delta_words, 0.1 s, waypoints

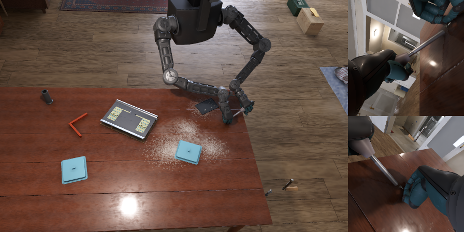R 474 1423 1031, 0 100 0, 45 0 -90, 0, tips 17 40 106, 20 50 107, 7 44 67, -10 42 59. L 642 1394 1089, 57 74 -35, -9 49 87, 0, tips 36 -63 103, 20 -35 71, 5 -34 71, -9 -31 65. Base. Camera 1419, 6 80 59, 100 -8 0

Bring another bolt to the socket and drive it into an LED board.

R right 4 away 1 tipaway 1 tipright 1t503521485i504482485m500501496r500500498 L left 8 down 2 near 1 ccw 1t499499500i502491485m501487488r499488487 B500500500
